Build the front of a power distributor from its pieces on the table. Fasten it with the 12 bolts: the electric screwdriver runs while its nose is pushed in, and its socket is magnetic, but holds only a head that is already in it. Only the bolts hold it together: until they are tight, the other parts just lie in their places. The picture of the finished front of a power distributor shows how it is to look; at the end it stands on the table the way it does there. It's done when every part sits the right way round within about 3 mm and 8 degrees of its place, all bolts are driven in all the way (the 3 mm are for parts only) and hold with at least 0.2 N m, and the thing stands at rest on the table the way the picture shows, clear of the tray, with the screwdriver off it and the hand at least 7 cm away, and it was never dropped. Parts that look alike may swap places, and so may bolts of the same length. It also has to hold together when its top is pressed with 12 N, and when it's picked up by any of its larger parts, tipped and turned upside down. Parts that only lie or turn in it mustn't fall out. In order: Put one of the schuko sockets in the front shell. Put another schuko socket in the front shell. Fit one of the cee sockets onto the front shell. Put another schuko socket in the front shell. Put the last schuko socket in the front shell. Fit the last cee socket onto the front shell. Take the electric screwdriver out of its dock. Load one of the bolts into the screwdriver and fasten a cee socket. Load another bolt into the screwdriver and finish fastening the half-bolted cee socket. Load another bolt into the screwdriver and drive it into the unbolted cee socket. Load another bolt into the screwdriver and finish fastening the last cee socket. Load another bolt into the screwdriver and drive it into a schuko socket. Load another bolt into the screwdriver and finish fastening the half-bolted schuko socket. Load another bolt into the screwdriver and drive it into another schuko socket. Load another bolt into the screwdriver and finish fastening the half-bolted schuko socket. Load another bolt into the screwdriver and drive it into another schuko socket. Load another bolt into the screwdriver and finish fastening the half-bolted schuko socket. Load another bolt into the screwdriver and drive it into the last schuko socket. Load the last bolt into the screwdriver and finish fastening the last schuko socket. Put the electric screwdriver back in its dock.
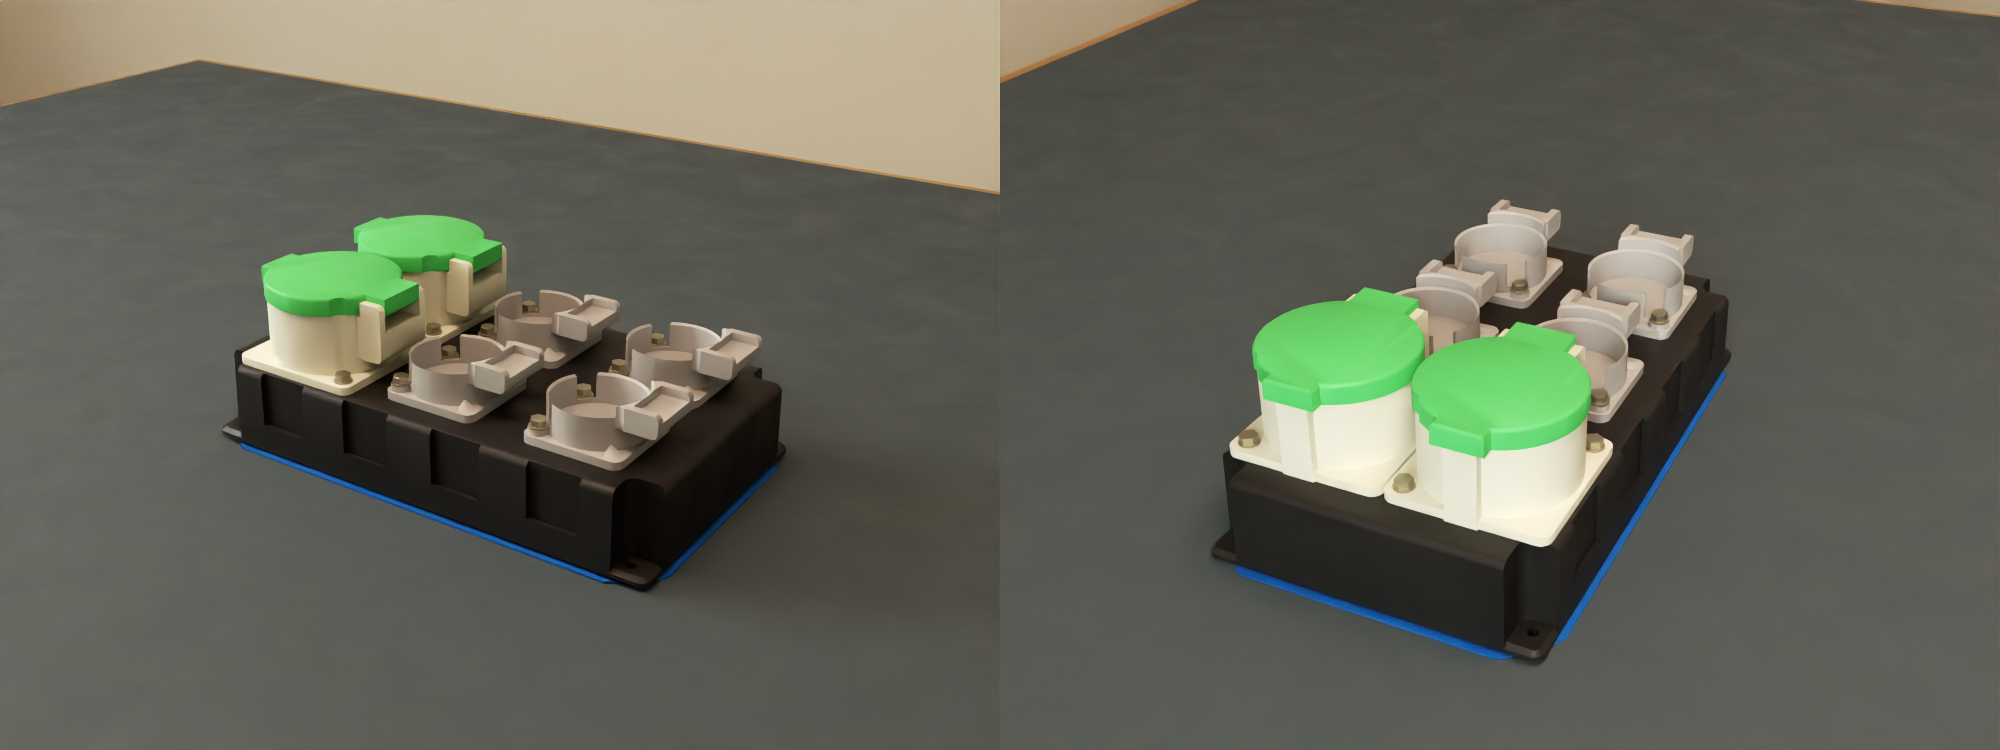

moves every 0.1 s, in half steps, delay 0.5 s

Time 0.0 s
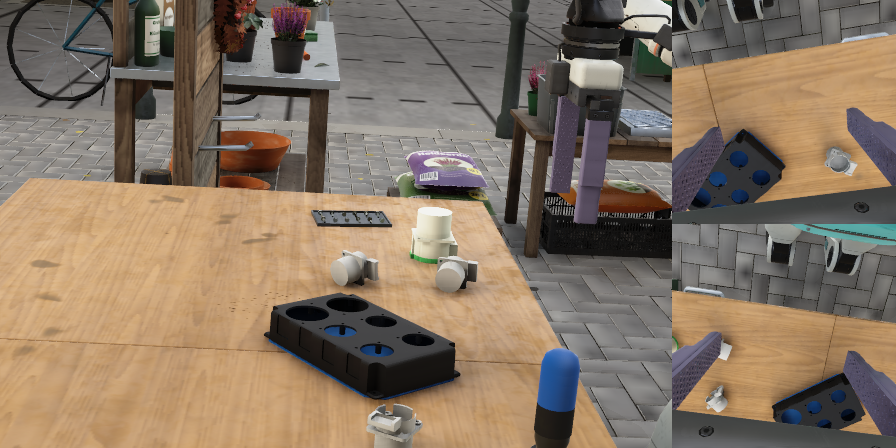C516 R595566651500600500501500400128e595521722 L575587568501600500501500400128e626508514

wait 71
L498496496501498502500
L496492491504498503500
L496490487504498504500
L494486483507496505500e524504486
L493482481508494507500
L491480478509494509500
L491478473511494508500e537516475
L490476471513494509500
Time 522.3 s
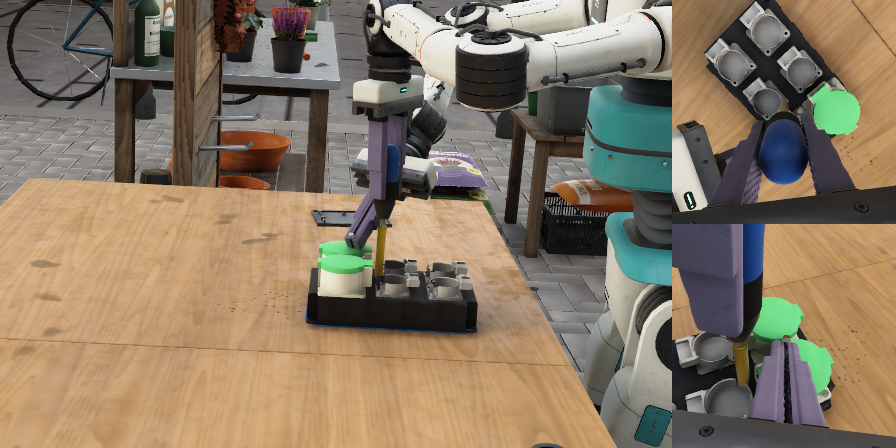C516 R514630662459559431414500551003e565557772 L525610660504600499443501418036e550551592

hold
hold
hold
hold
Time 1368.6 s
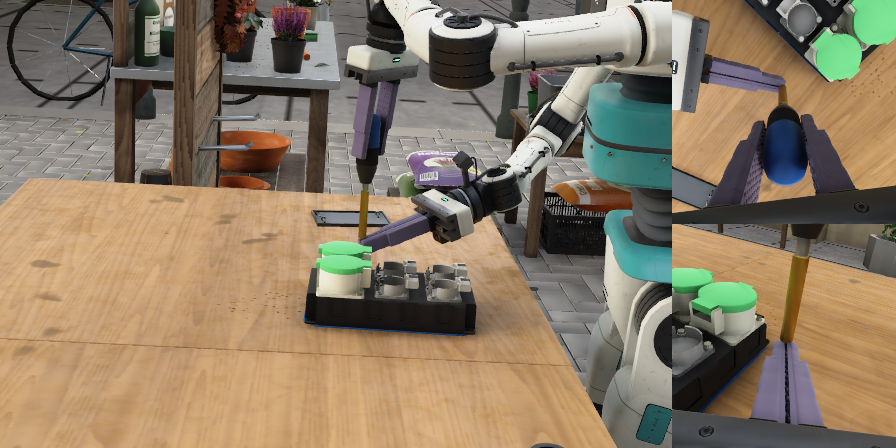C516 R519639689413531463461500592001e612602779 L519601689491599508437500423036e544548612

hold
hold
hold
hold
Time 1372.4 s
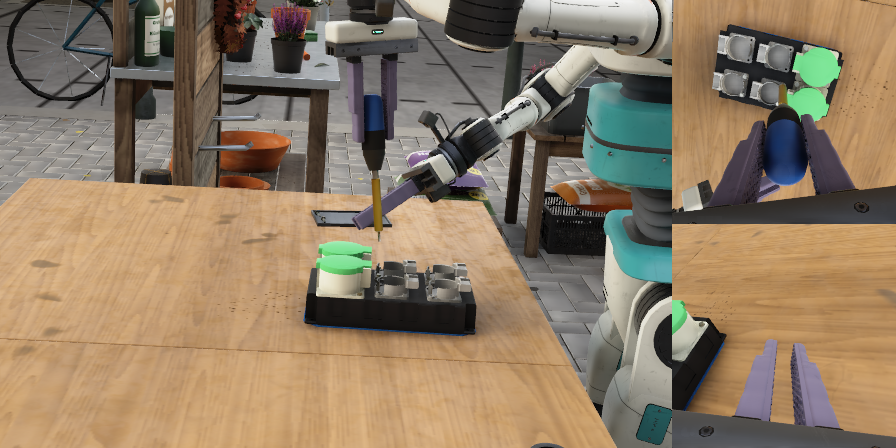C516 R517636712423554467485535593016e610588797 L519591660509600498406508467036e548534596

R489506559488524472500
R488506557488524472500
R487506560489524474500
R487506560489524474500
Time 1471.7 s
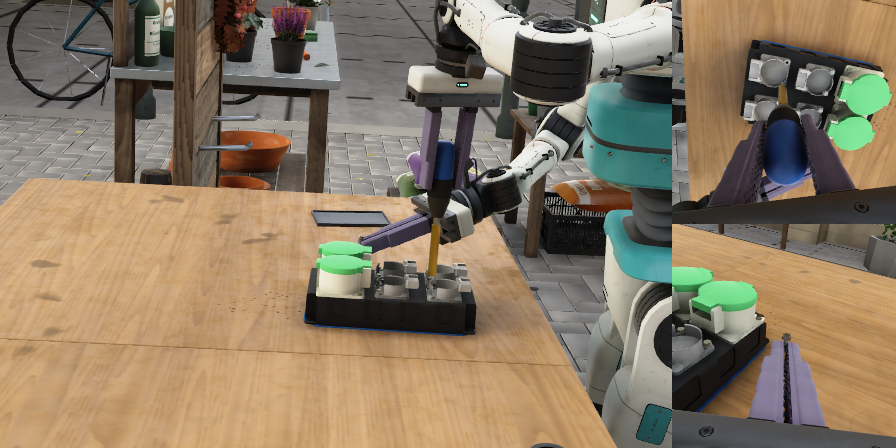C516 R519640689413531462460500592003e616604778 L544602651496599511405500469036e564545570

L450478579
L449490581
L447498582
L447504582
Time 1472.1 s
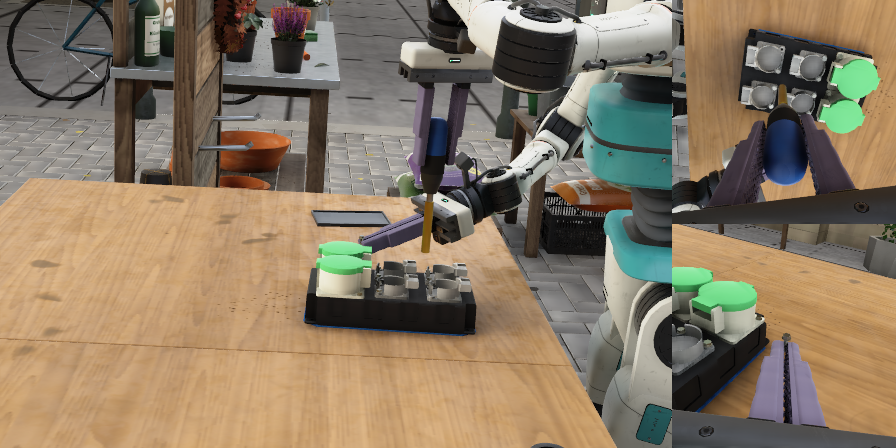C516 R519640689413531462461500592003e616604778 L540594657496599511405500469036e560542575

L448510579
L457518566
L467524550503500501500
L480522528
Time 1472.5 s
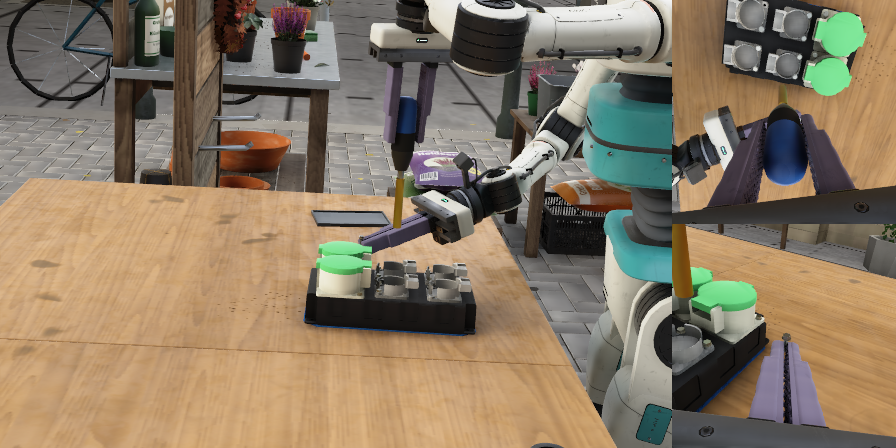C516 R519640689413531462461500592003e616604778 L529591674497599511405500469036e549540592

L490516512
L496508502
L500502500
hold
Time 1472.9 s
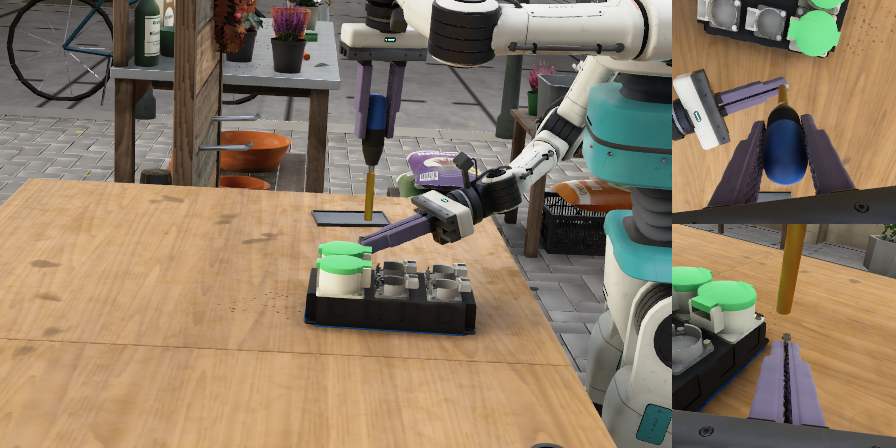C516 R519640689413531462461500592003e616604778 L519594689497599511405500469036e544541610

hold
hold
hold
hold
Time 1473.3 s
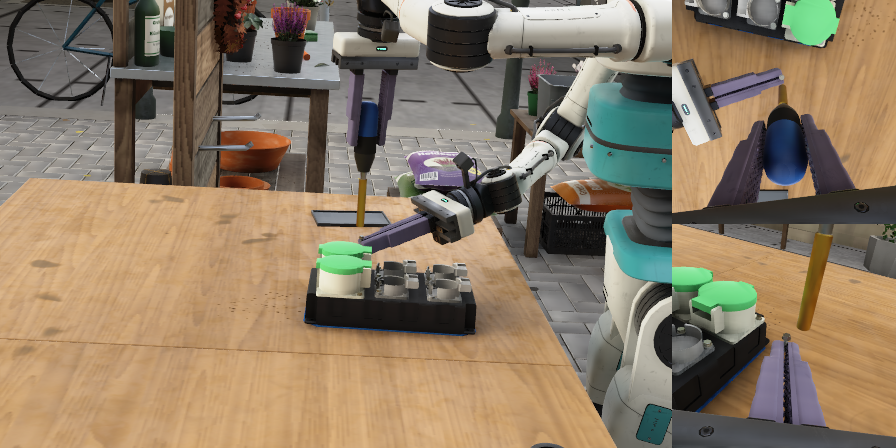C516 R519640689413531462460500592003e616604778 L517597692497599512405500469036e543542613

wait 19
L502504490500490500500
L505510479498476501500
L506512481500468500500
L503508492500468500500
L499506498499468498500e498496501
Re498500501 L500506500499468498500
L501502502500500500500e500500500
L501500502501542502500
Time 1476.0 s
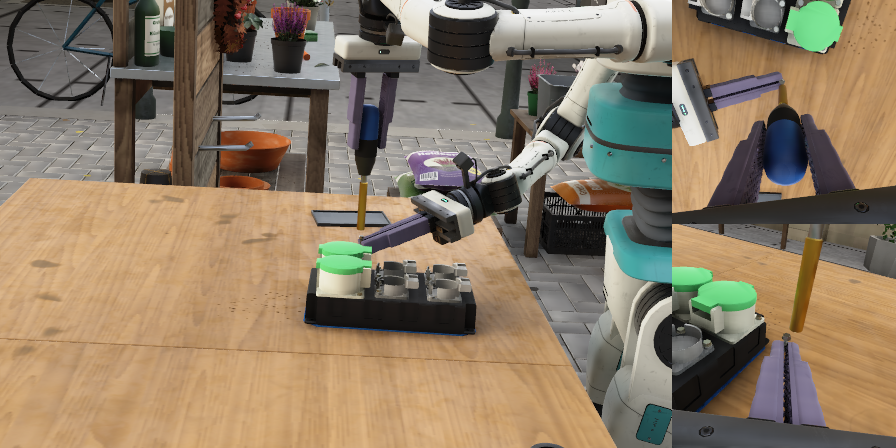C516 R519640689413531462460500592003e616604778 L518598690495599511408500461036e543543611

R502500499 L502504499500564500500
L497498499500568500500
L502500499500570500500
L502500499500570500500
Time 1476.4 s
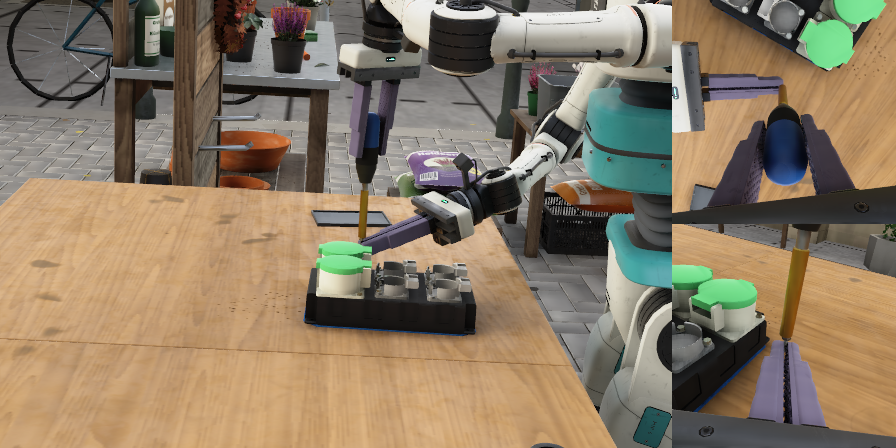C516 R519640689413531462461500592003e615605778 L518601689494599509420501440036e543543611

L503500501501568502500e499494503
L501498502500568500500
L500498500500570500500
L500498500500566500500
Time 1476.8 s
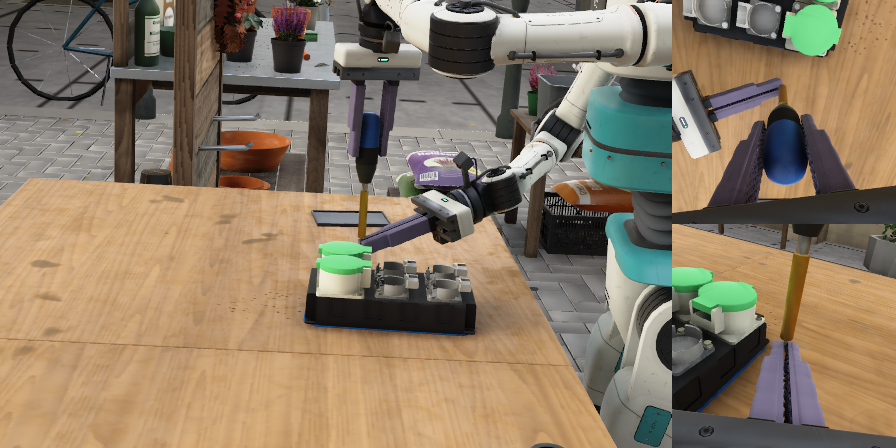C516 R519640689413531462461500592003e615605778 L518601689498599511403500476036e544544610

L499498498500522500500
L499498498500466500500
L502500499500438500500e503498483
Re503494496 L502500499500432500500
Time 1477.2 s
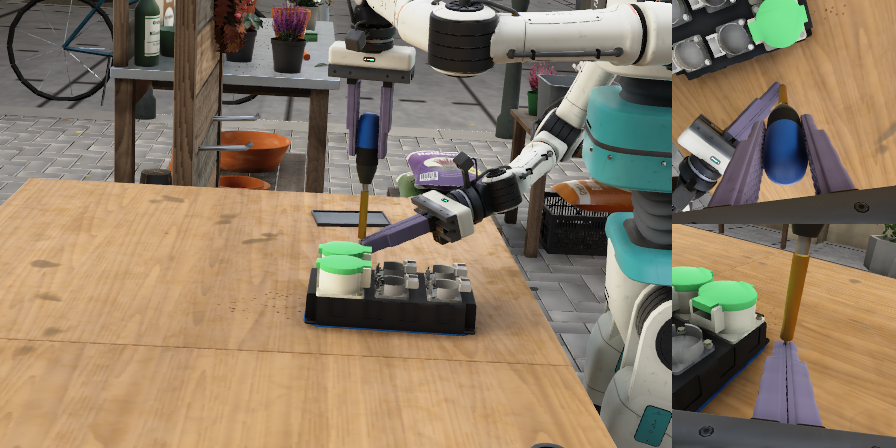C516 R519640689413531462460500592000e615605778 L518601689503599511404500527036e543544612

L501498502500430500500
L501498502500430500500
L500502500501432497500
L499498498501432497500
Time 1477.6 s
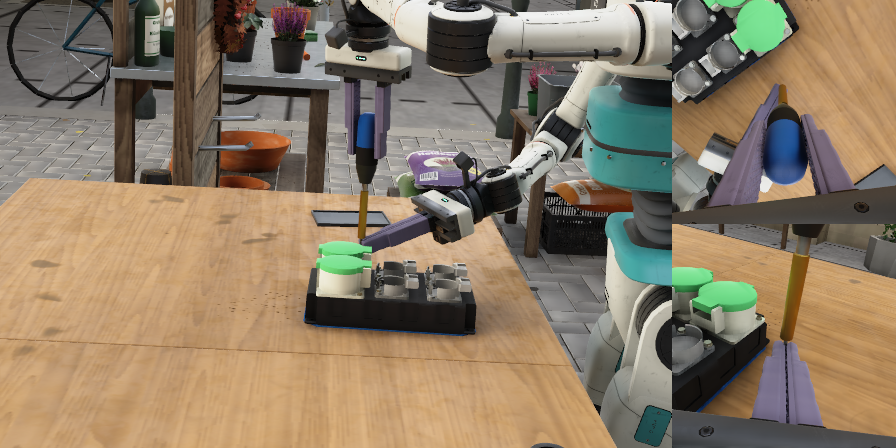C516 R519640689413531462460500592001e615605778 L518601689505599510409500541036e543544613

L499498498499430498500
L502498499500430500500
L503498501500430500500
L503500501500436500500
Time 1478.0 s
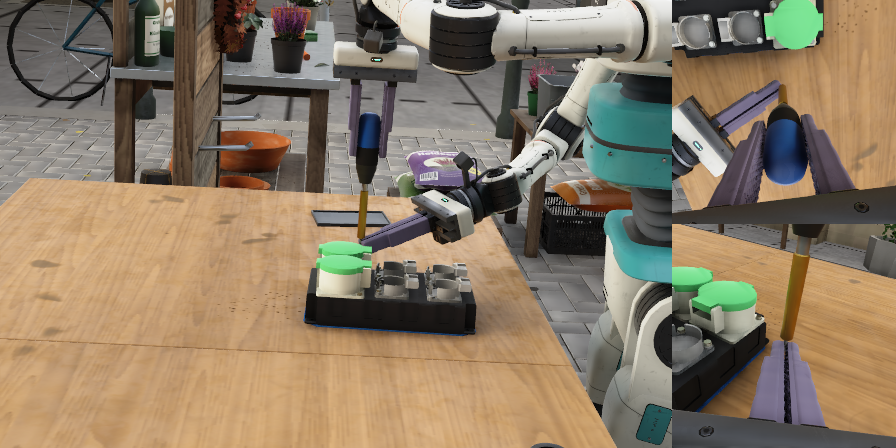C516 R519640689413531462460500592002e615604778 L518601689498599511400499490036e544543610

L501500502501478497500
L500500500501532497500
L502500499499562498500
L503502501500566500500
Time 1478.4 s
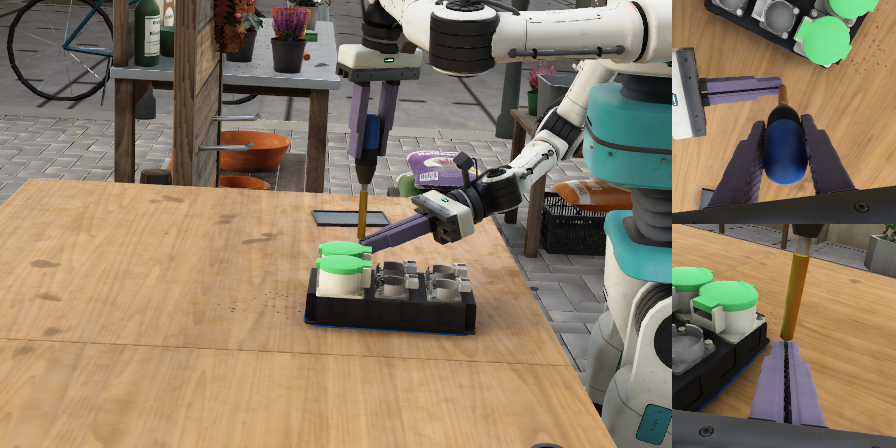C516 R519640689413531462460500592002e615604778 L518601688493599509419500442036e544544610

L503504501500564500500e501496493
L500504500499562498500
L500502500499542498500
L500500500500518500500
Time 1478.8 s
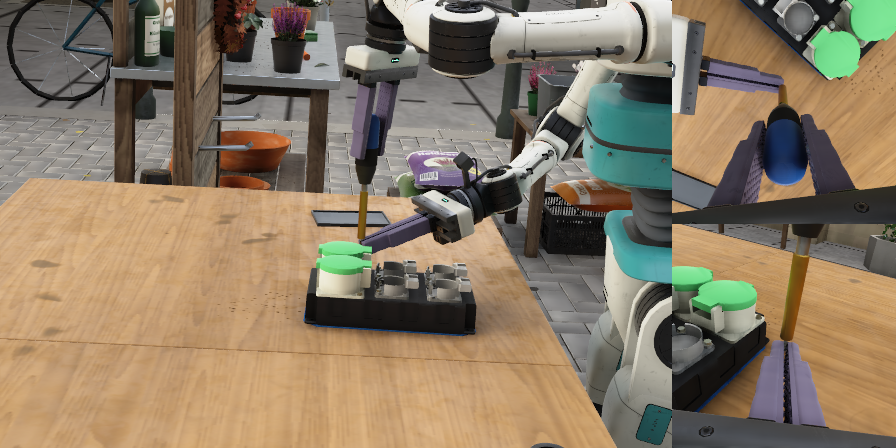C516 R519640689413531462460500592003e615604778 L518601689492599508428500430036e544544611

L502500499
hold
hold
hold
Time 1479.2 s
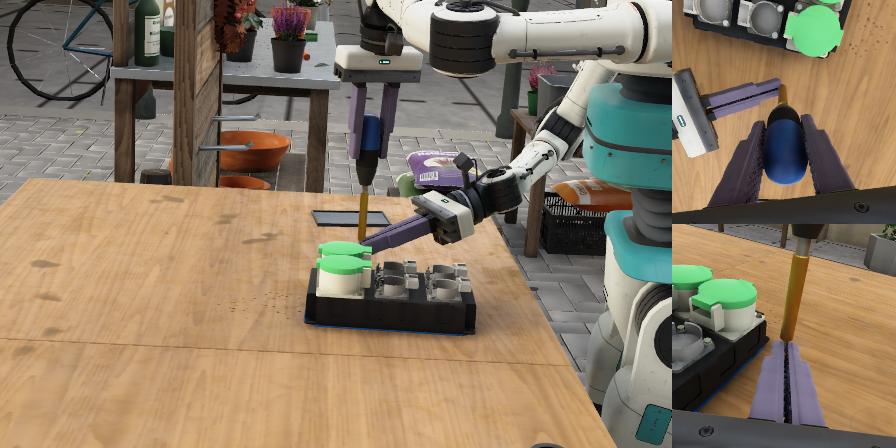C516 R519640689413531462461500592002e615604778 L518602689497599511404500472036e544544610

hold
hold
hold
hold
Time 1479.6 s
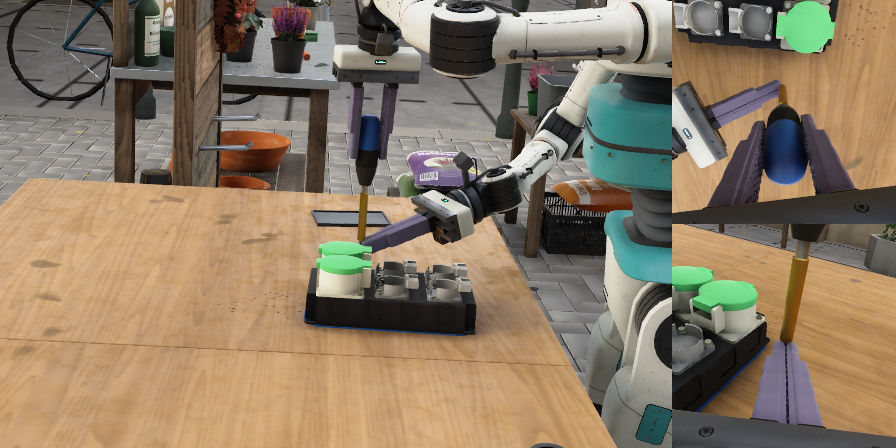C516 R519640689413531462460500592000e615604778 L518602689498599511402500480036e544544610

hold
hold
R500500500500500500514
R500500500500500500510
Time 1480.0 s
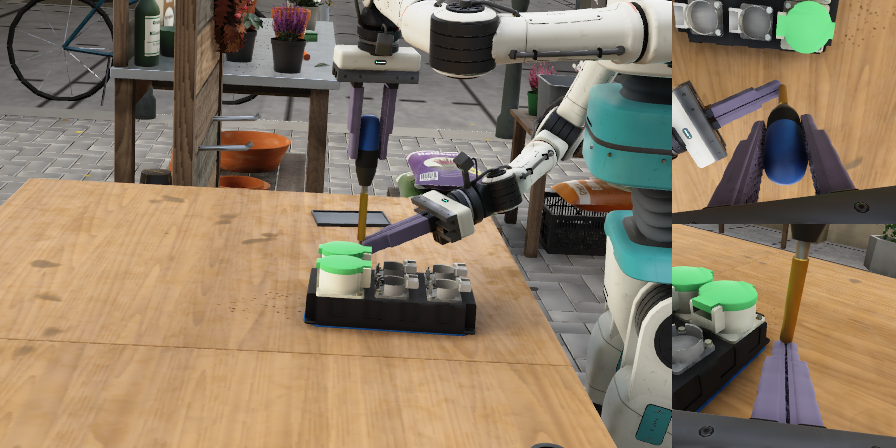C516 R519640689413531462460500592000e615604778 L518602689497599511402500480036e544544610

hold
hold
hold
L500498500
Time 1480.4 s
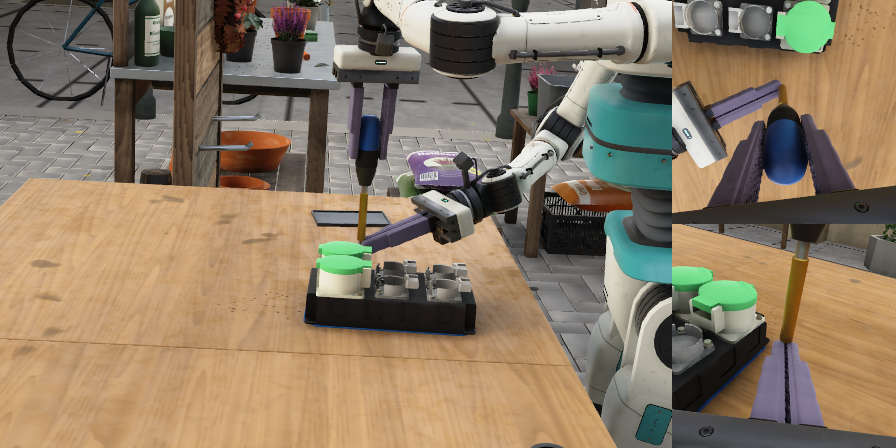C516 R519640689413531462460500592001e615604778 L518602689497599511402500480036e544544610

hold
hold
hold
hold
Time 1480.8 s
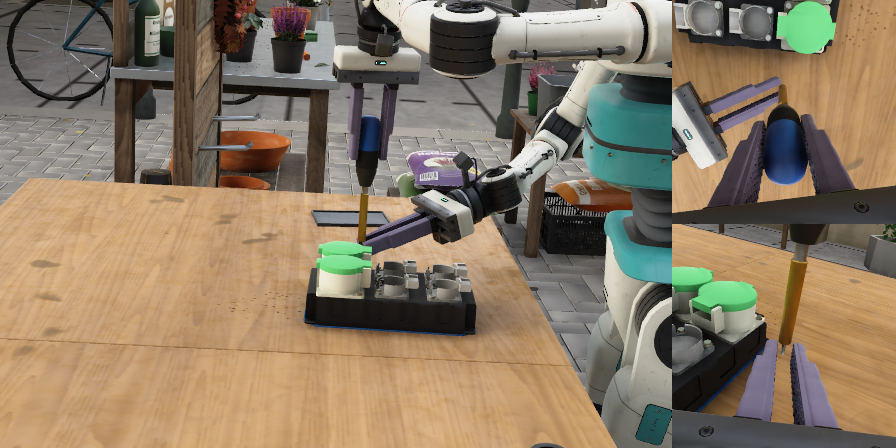C516 R519640689413531462460500592011e615604778 L518602689498599511402500480036e544544610

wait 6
R501498502 L502496499
R504498504 L501490497
R508496512 L505482491502498499500
R512494525 L511472472
R513492540 L517466454503496496500
R510494560 L524466432505496493500
R504496572 L532472415507496492500
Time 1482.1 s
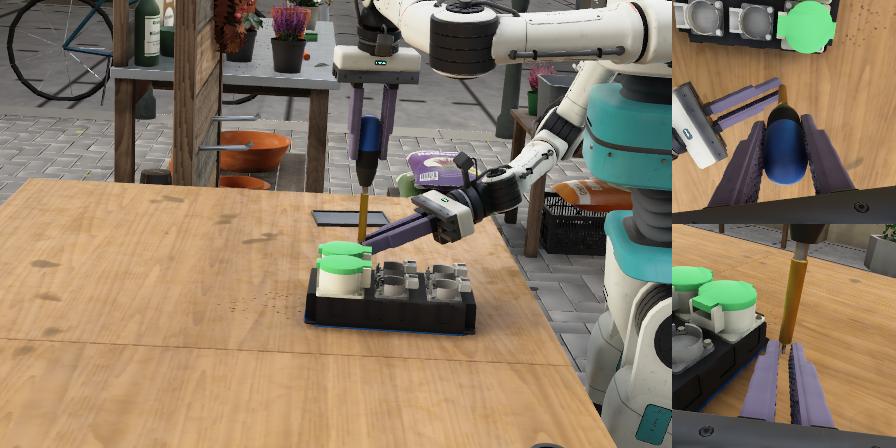C516 R519640689413531462460500592011e615604778 L518602689498599511402500480036e544544610

R501500573 L536478406506494490500
R502504562 L538484405506494490500e550496406
R502504544 L537492404506494490500
R500504527 L537498404506494490500
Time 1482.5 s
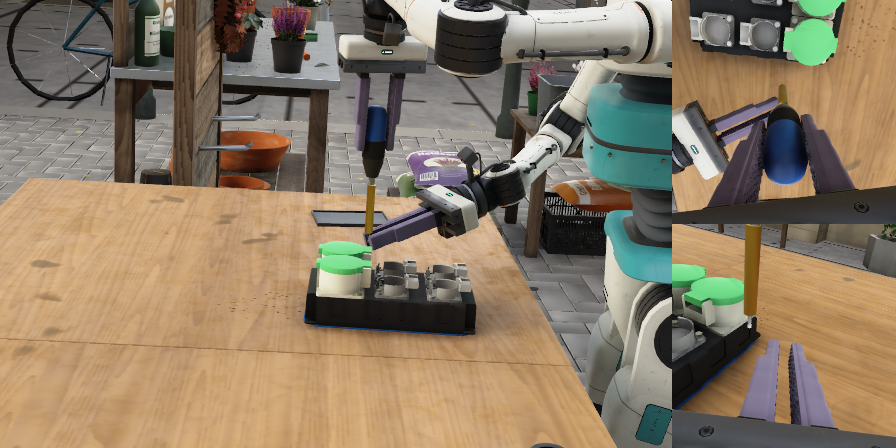C516 R522639696413531462460500592011e618602783 L521596682499599513403502478036e545543604

L537506404506494490500
L532514411505496491500
L526524427503496492500
L519532448504496494500
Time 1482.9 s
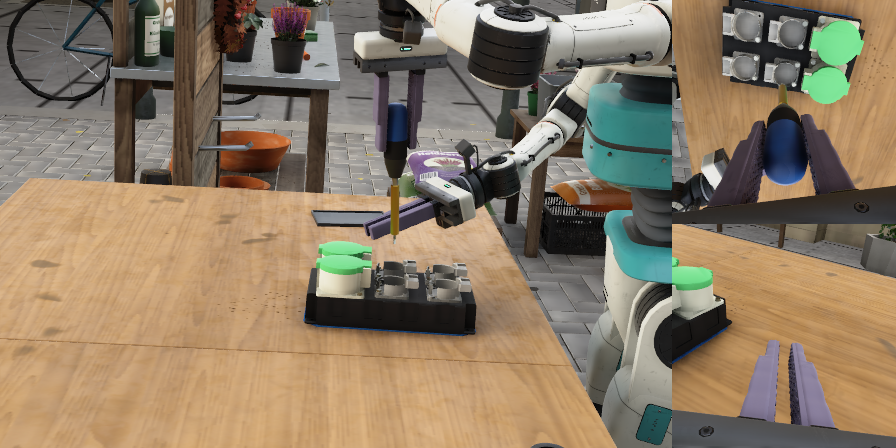C516 R522639711413531462460500592011e623596793 L529592661504598519404509474036e554543584

L511538472
L504536489
L501524497
L499514498
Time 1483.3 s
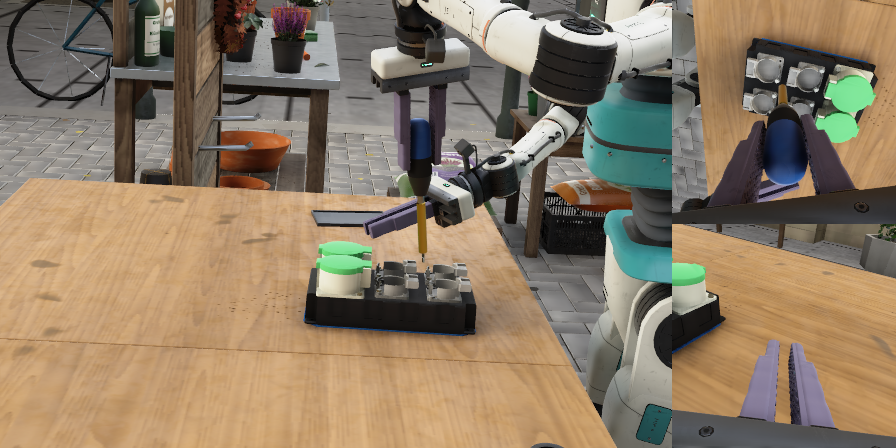C516 R522639713413531462460500592011e624594795 L536594641510597524406517471036e569544565

hold
hold
hold
hold
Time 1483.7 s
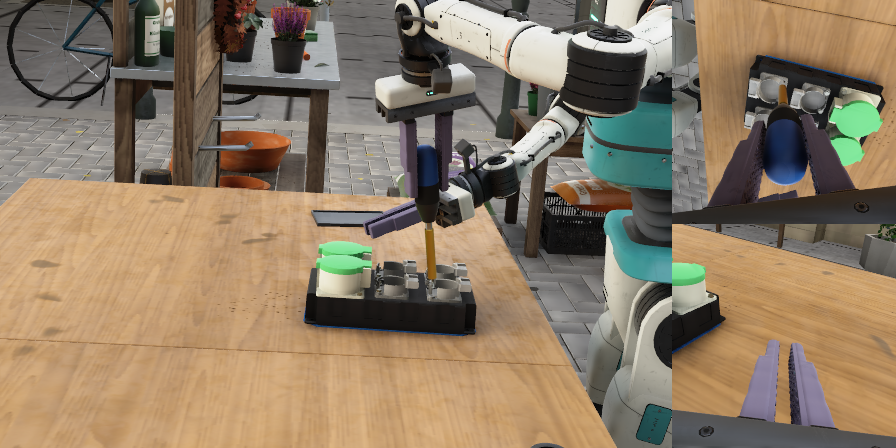C516 R522639713413531462460500592011e624594795 L538602636511596525407519470036e577545560

hold
hold
hold
hold
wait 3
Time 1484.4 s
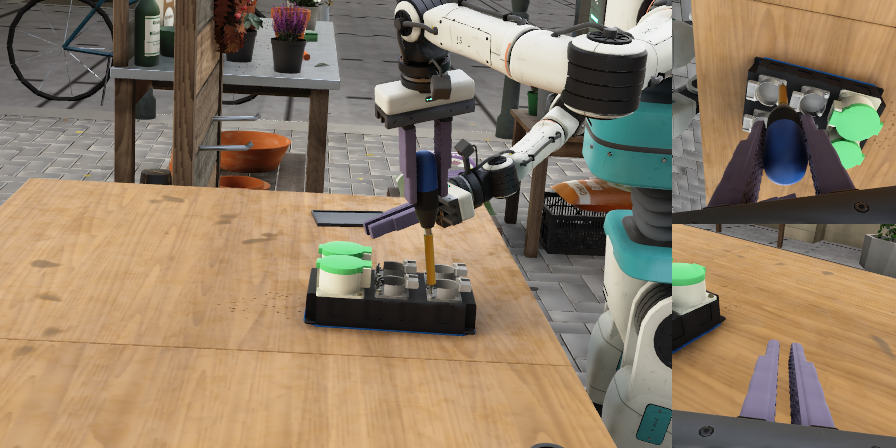C516 R522639713413531462460500592011e624594795 L538603636511596525407519469036e577546560

hold
hold
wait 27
L503502501
L503504501
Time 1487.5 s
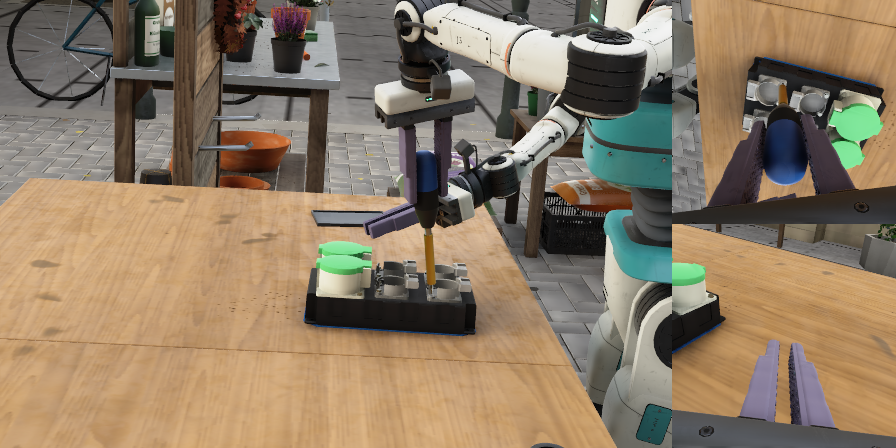C516 R522639713413531462460500592011e624594795 L538603636511596525407519469036e577546560

L503504501
L500502500
hold
L498502496
hold
L499502498
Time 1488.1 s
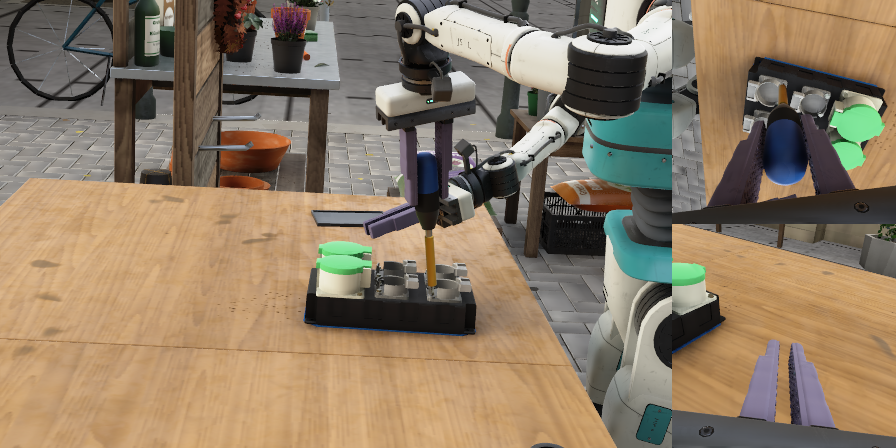C516 R522639713413531462460500592011e624594795 L538604636511596525407519469036e577546560

L500498500498500501500
L504496504494502505500
L513496513488502512500
L521496521484502517500
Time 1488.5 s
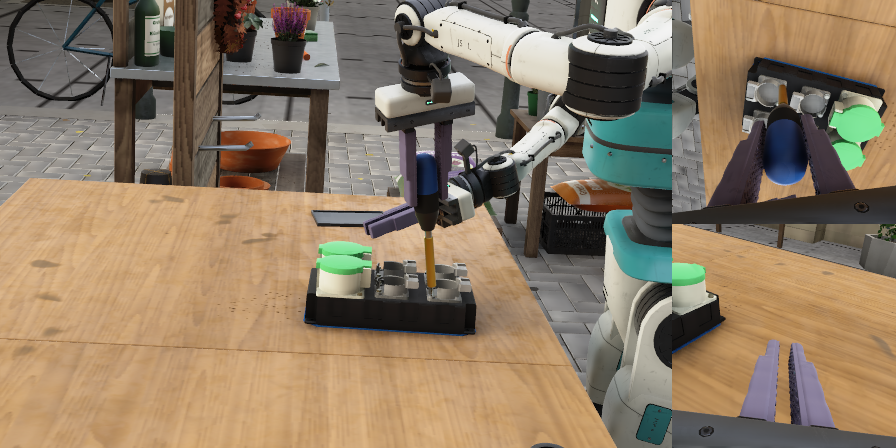C516 R522639713413531462460500592011e624594795 L538605636511596525407519469036e577546560

L525496523482502518500
L523498520485500514500
L513500509493500508500
hold
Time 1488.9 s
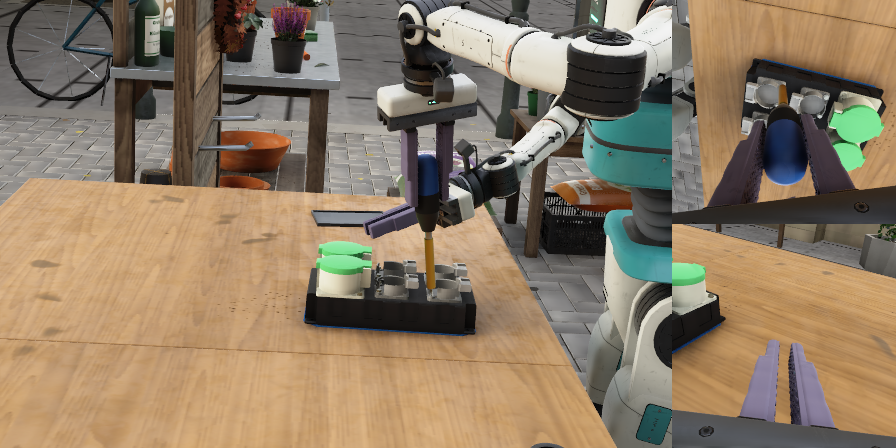C516 R522639713413531462460500592011e624594795 L539605636509597523406516470036e577546560

L500498500
hold
hold
hold
